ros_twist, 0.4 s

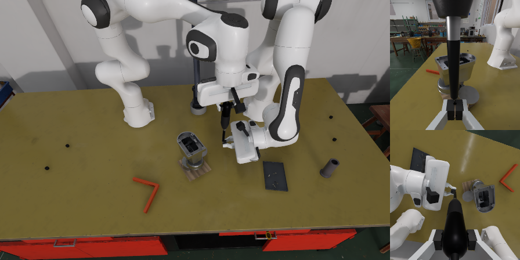R 422 95 397, 1 0 -100, 26 -97 1, 33. L 422 105 189, 0 -99 -14, -100 0 0, 2. Camera 969 -6 884, -67 -2 -74, 2 100 -4

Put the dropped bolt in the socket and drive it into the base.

right_twist: {linear: {x: 0.000, y: 0.001, z: -0.024}, angular: {x: 0.00, y: 0.00, z: 0.00}}
right_gripper: {position: 0.023}
left_twist: {linear: {x: 0.000, y: 0.000, z: 0.000}, angular: {x: 0.00, y: 0.00, z: 0.00}}
left_gripper: {position: 0.000}
